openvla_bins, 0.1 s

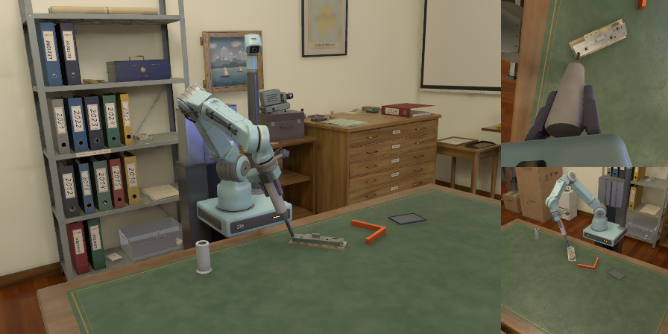R 89 77 1387, 38 84 39, 83 -12 -55, 37. Base. Camera 608, -4 -97 -24

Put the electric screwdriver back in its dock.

127 128 127 128 128 128 96 128 128 128
